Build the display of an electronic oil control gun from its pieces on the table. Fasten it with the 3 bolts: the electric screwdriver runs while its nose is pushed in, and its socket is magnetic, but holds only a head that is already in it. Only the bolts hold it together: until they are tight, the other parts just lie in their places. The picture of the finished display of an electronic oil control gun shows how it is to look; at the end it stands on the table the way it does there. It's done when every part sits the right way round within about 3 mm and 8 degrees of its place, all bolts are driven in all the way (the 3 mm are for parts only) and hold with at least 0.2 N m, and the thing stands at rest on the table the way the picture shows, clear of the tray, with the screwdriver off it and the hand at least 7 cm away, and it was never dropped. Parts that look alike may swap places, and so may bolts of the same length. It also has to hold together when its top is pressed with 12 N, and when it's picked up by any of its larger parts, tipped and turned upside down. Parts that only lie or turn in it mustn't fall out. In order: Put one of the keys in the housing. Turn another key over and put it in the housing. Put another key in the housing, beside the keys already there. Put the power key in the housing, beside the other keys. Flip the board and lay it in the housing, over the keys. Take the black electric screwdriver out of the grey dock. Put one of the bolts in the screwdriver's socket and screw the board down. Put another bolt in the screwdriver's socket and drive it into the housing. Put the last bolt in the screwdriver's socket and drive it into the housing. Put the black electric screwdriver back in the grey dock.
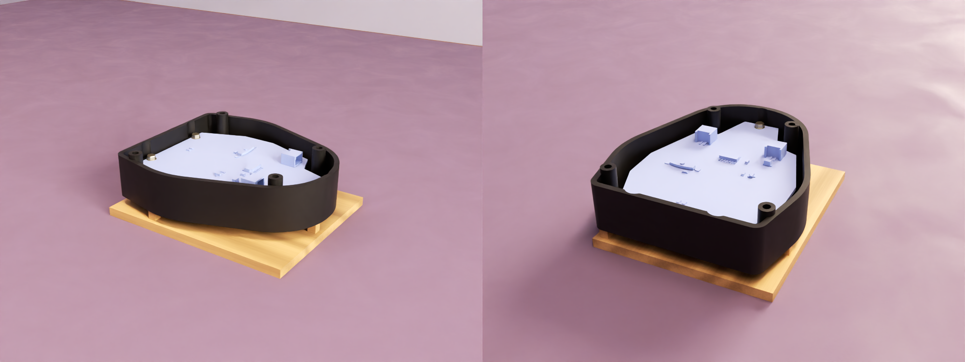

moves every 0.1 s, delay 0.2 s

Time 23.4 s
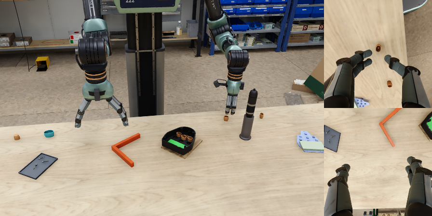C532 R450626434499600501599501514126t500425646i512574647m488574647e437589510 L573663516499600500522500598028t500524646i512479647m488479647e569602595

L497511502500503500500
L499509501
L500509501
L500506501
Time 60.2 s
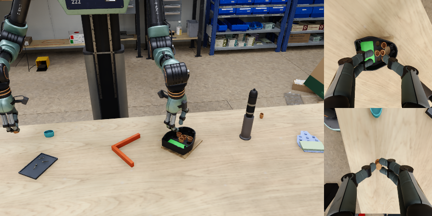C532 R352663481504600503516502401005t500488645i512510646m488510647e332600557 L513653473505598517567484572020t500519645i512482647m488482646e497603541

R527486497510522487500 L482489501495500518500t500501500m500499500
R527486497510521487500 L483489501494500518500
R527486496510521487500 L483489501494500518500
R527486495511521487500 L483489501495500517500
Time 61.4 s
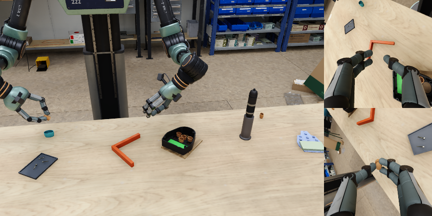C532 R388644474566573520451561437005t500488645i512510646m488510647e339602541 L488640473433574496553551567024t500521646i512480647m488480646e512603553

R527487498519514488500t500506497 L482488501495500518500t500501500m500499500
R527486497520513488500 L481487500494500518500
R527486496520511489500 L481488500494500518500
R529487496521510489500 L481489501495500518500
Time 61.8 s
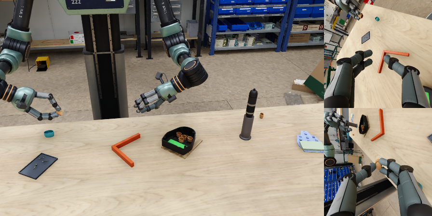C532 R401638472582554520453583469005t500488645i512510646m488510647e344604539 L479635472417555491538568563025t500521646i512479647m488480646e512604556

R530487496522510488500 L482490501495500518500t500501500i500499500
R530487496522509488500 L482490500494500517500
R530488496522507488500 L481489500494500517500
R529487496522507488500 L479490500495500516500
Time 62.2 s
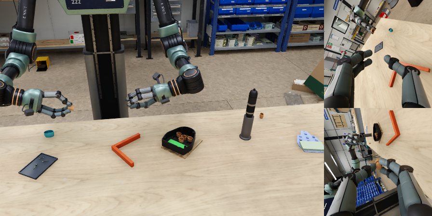C532 R413632470592532520466594504005t500488645i512510646m488510647e352606536 L471630472405530488518580557026t500522646i512479647m488479646e509605557

R529486496522507488500 L478492500496500514500m500499500
R529489498518506490500 L478495500497500509500
R531492500514504492500 L478497499498500505500
R527496502508503496500 L481498499
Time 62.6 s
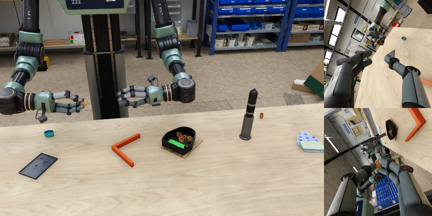C532 R426627467598509517485592537005t500488645i512510646m488510647e361607535 L462626471401506486499586550027t500523646i512479647m488479646e503606556

R521499503 L487499500
R511500503 L493499501
hold
hold
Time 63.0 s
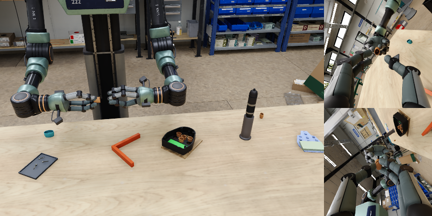C532 R438624467599500513494586550005t500488645i512510646m488510647e369608536 L454626471401502486495587549027t500523646i512479647m488478647e497607555

hold
hold
R500499501
hold
hold
hold
hold
hold
Rt500505498
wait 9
L498499500501500500500
L492499498504501498500
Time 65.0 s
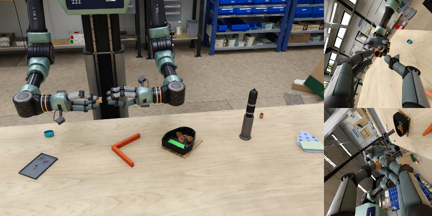C532 R438625467599500513493586550005t500488645i512510646m488510647e370608537 L454626471401502486495587549027t500523646i512479647m488478647e497607555

L487498497506501497500
L486498497504501498500
L488499499502501499500
L490499500
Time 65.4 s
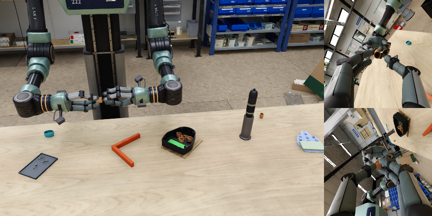C532 R438625467599500513493586550005t500488645i512510646m488510647e370608537 L450626470401505487497584554027t500523646i512479647m488478647e495607554

L492499501
Ri500496499 L495499501
hold
Lt500498500i500502500m500501500
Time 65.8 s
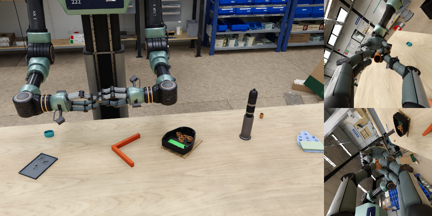C532 R438625467599500513493586550005t500488645i512510646m488510647e370608537 L446626469401506488498583555027t500523646i512479647m488478647e492607553

Lt500495500i500505500m500510500
Lt500495500i500505500
Ri500495498 Lt500495500i500501500m500505500
Lt500495500m500504500
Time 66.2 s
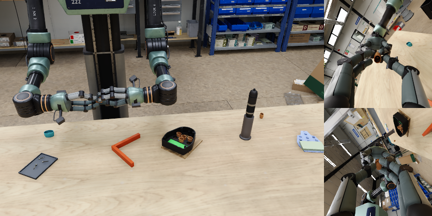C532 R438625467599500513493586550005t500488645i512510647m488510647e370608537 L446626469401506488498583555022t500520646i512480647m488482647e491607553

Lt500499500i500502500m500501500
Lt500497499i500505499m500504499
Lt500495498i500507498m500505498
Lt500496498m500504498
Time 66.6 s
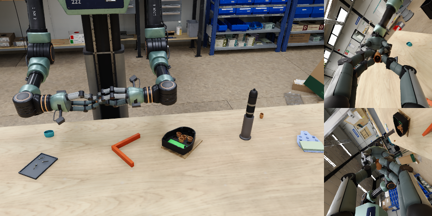C532 R438625467599500513493586550005t500488644i512510647m488510647e370608537 L446626469401506488498583555016t500516646i512480647m488486647e491607553

Lt500494498i500508498m500505498
Rm500494498 Lt500495498i500506498
Li500503499
Lt500495498m500506498
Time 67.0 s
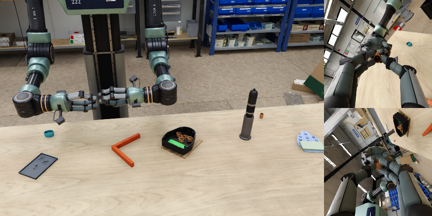C532 R438625467599500513494586550005t500489644i512510647m488510647e370608536 L446626469401506488498583555010t500514645i512486646m488488646e491607553

Li500499501
hold
R500499501500499500500
hold
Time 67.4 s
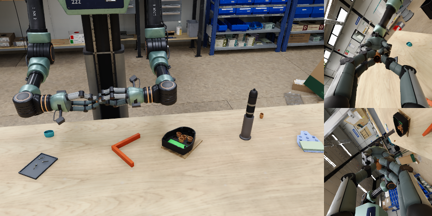C532 R438625467599500513494586550005t500488644i512510647m488510647e370608536 L446626469401506488498583555010t500514645i512487646m488488646e491607553

hold
hold
Rt500503499i500497499m500497499
Rt500501500i500499500m500499500
Rt500499500i500501500m500501500
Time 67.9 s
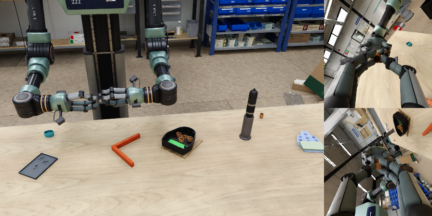C532 R438625467599500514493586550005t500488645i512510647m488510647e370607536 L446626469401506488498584555010t500514645i512487646m488488646e491607553

Rt500497500i500503500m500503500
Rt500496500i500504500m500504500
Rt500492500i500508499m500509499 Lm500506498
Rt500491500i500508499m500510499 Li500501500
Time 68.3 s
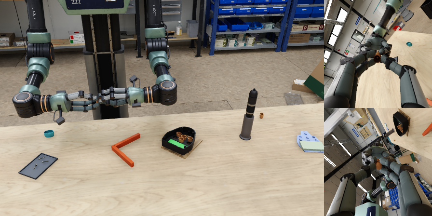C532 R438625467599500514493586550009t500486645i512513647m488512647e370607536 L446626469401506488498584555010t500514645i512486646m488488646e491607553

Rt500495501i500505500m500507500
Rt500499501i500502500m500505501
hold
R499499501m500500501 L504499502
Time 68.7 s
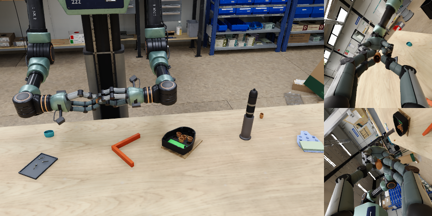C532 R438625467599500514493586550025t500478645i512520647m488520646e370607536 L446626469401506488498583555010t500514645i512486646m488488646e491607553

R497499501m500499500 L512499503
R496499501 L520500504500500499500
R494499501 L523501503501499496500
R493499501m500499500 L526503502502499490500
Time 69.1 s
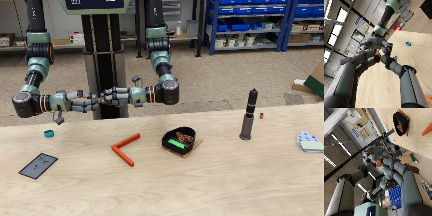C532 R438625467599500514493586550024t500479646i512520646m488521647e370607536 L449626470401506488498583555010t500514645i512486646m488488646e493607554

R492499501 L529509502504498483500
R492499500 L531512502505497478500
R492499499 L533513501505497476500
R492499499 L533514501505497476500
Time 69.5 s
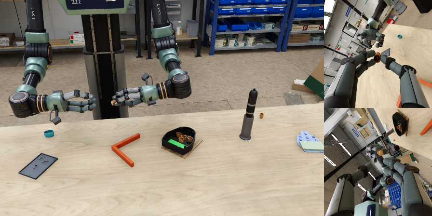C532 R435625467599500514493586550024t500479646i512520646m488520647e367607536 L461629470404525486512580559010t500514645i512486646m488488646e501607556

R492499499 L534515501505497476500
R491499500 L533515502505497476500
R490499500 L532513502505497475500
R488499500 L532512501506497475500m500506498
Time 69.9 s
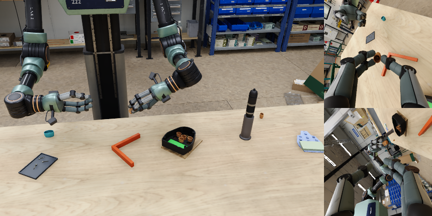C532 R431625466599500514493586550024t500479646i512520646m488520647e365607535 L476636470419557485536567565010t500514645i512486646m488488646e508605557

R487499500 L532513500506497475500
R486499500 L531514500505497476500
R485500499 L531514500505497475500
R485500499 L533515499505497475500
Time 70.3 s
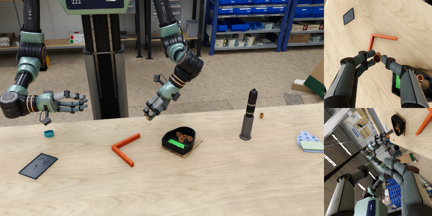C532 R426624466599500514493586550024t500479646i512520646m488520647e362607535 L491642470446583488553545572010t500514645i512486646m488488646e510604555

R487499500 L533515498505497475500
R489499500 L532515499505497475500
R490499500 L532514500505497475500
R491498500 L531514500505498476500
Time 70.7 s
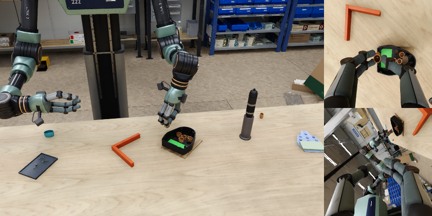C532 R420625465599500514493586550024t500479646i512520646m488520647e357606534 L506649470480598493561518577010t500514645i512486646m488488646e506605552

R492499500 L529515500505498476500
R494499500 L524513500505498479500
R496499500 L518510501504498484500
R497499500 L510505501501499491500
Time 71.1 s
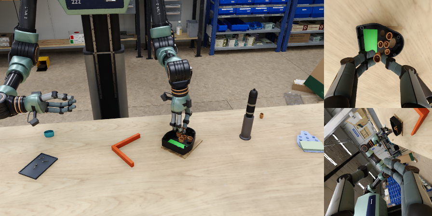C532 R417625465599500514493586550024t500479646i512520646m488520647e355606534 L520656470515599501560490580010t500514645i512486646m488488646e499605548

L504502501500500496500
L501500501
L500500501500500499500
Lm500507498
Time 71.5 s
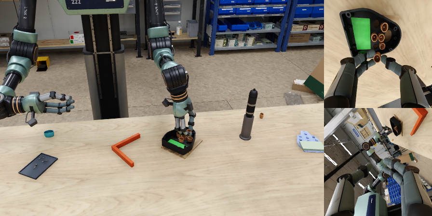C532 R416625465599500514493586550024t500479646i512520646m488520647e354605533 L524658469526597504557482580010t500514645i512486646m488488646e496605546

hold
hold
hold
hold
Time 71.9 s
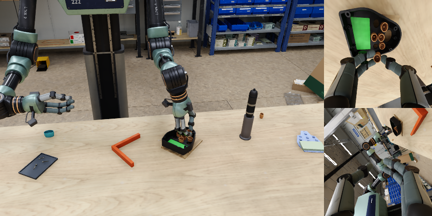C532 R416625465599500514493586550024t500479646i512520646m488520647e354605533 L524658470527596504557481580009t500514645i512486646m488488646e496605546

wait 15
Lm500507497
hold
hold
hold
hold
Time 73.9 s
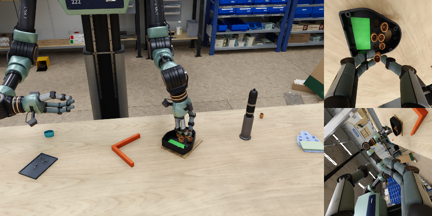C532 R416625465599500514493586550024t500479646i512520646m488520647e354605533 L524658470527596504557481580009t500514645i512486646m488489646e496605546

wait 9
Li500501500
Li500501500
L500501501500501500500
L499509501499505500500
L499516502499508500500
L499519502499506500500
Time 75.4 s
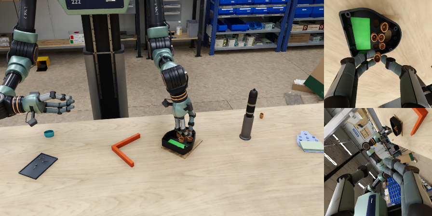C532 R416625465599500514493586550024t500479646i512520646m488520647e354605533 L524658469527596504557481580009t500514645i512486647m488489646e496605546

L499517501499503500500
L499513501
L500507501
hold
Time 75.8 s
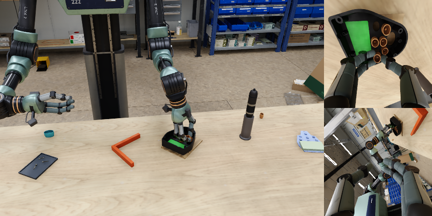C532 R416624465599500514493586550024t500479646i512520646m488520647e354605533 L523666470527596501563482575009t500514645i512486647m488489646e495605548

hold
hold
hold
hold
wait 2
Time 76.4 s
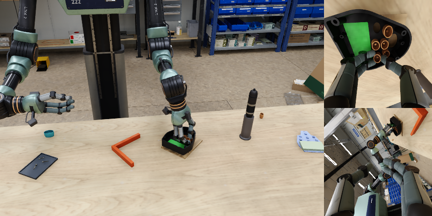C532 R416625465599500514493586550024t500479646i512520646m488520647e354605533 L523668470527596500564482575009t500514645i512486647m488489646e495605548

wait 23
L499499502
L498499502
hold
hold
hold
hold
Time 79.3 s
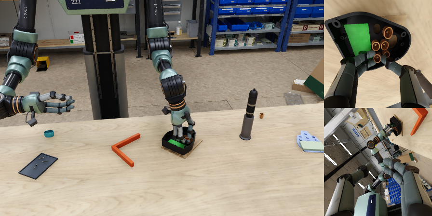C532 R416625465599500514493586550024t500479646i512520646m488520647e354605533 L523668470527596500564482575009t500514645i512486647m488489646e494606548

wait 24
L501499501
L502499500
L502500500
hold
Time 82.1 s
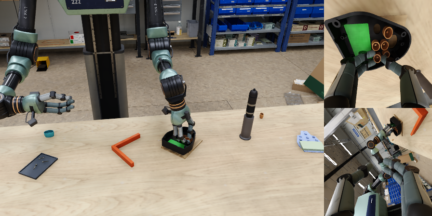C532 R416625465599500514493586550024t500479646i512520646m488520647e354605533 L523668470527596500564482575009t500514645i512486647m488489646e495606548

Lt500496499
hold
hold
Li500500499
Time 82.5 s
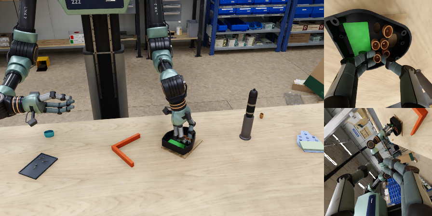C532 R416625465599500514493586550024t500479646i512520646m488520647e354605533 L523668470527596500564482575009t500514645i512486647m488489646e495605548

Li500499500
hold
Li500500501
Li500504498
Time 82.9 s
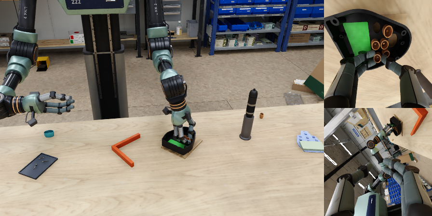C532 R416625465599500514493586550024t500479646i512520646m488520647e354605533 L523668470527596500564482575010t500514645i512486646m488489646e495605548

Lt500495498i500505498
hold
Li500502499
hold
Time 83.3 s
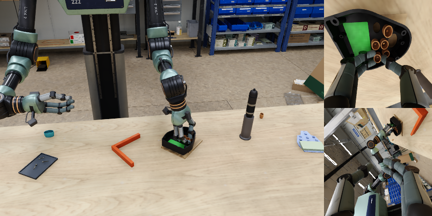C532 R416625465599500514493586550024t500479646i512520646m488520647e354605533 L523668470527596500564482575009t500514645i512487646m488489646e495605548

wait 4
Li500502500
hold
hold
hold
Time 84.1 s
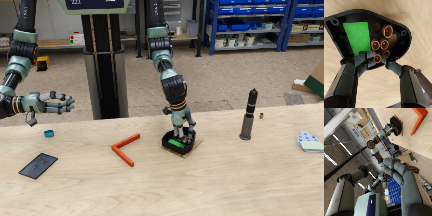C532 R416625465599500514493586550024t500479646i512520646m488520647e354605533 L523668470527596500564482575009t500514645i512487646m488489646e495605548

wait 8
Li500503499
hold
hold
hold
hold
Lt500497499i500502499m500504498
Lt500499500i500501500m500501500
Lt500501500i500499500m500499500
Lt500502500i500497500m500498500
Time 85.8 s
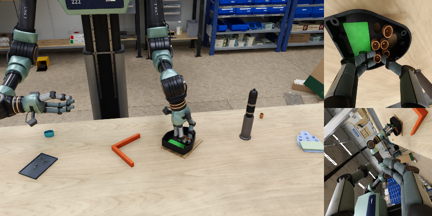C532 R416625465599500514493586550024t500479646i512520646m488520647e354605533 L523668470527596500564482575009t500514645i512487646m488489646e495605548

Lt500503500i500496500m500497500
Li500497500
Lt500503500
Lt500501500m500497500
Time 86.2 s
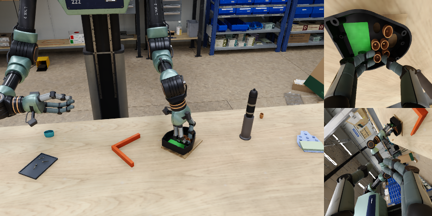C532 R416625465599500514493586550024t500479646i512520646m488520647e354605533 L523668470527596500564482575013t500516645i512485646m488486646e495605548

L501499501i500499500
L503499502
L504499503t500501500
L501495502m500499500
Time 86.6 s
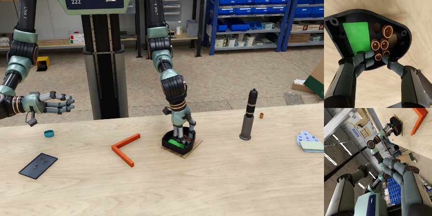C532 R416625465599500514493586550024t500479646i512520646m488520647e354605533 L523668470527596500564482575018t500518645i512483646m488484646e495605548

L498493501t500501501
L497494500
hold
hold
